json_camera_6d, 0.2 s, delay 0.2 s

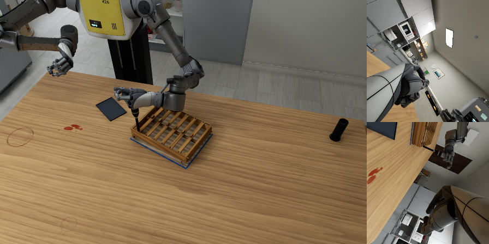R -573 -209 1291, -61 71 -35, 78 43 -46, 0, tips 18 39 122, 19 63 124, 7 47 80, -11 43 71. L -253 -142 1179, -83 -51 24, 52 -52 68, 0, tips 25 -83 120, 25 -85 101, 5 -35 63, -12 -32 57. Base. Camera 1816, -1 -68 -73
{"right": {"position": [-0.573, -0.209, 1.291], "rotation": [0.173, 0.551, 0.816, 0.777, 0.433, -0.457], "gripper": 0.000, "thumb": [0.018, 0.039, 0.122], "index": [0.019, 0.063, 0.124], "middle": [0.007, 0.047, 0.080], "ring": [-0.011, 0.043, 0.071]}, "left": {"position": [-0.253, -0.142, 1.179], "rotation": [0.220, -0.684, -0.695, 0.516, -0.524, 0.678], "gripper": 0.000, "thumb": [0.025, -0.083, 0.120], "index": [0.025, -0.085, 0.101], "middle": [0.005, -0.035, 0.063], "ring": [-0.012, -0.032, 0.057]}, "base": [0.000, 0.000, 0.000]}

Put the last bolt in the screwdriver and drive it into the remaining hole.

{"right": {"position": [-0.573, -0.209, 1.291], "rotation": [0.174, 0.551, 0.817, 0.777, 0.433, -0.457], "gripper": 0.000, "thumb": [0.018, 0.039, 0.122], "index": [0.019, 0.063, 0.124], "middle": [0.007, 0.047, 0.079], "ring": [-0.011, 0.043, 0.072]}, "left": {"position": [-0.254, -0.142, 1.179], "rotation": [0.217, -0.685, -0.696, 0.516, -0.524, 0.677], "gripper": 0.000, "thumb": [0.028, -0.095, 0.110], "index": [0.025, -0.078, 0.100], "middle": [0.005, -0.039, 0.060], "ring": [-0.013, -0.035, 0.054]}, "base": [0.000, 0.000, 0.000]}
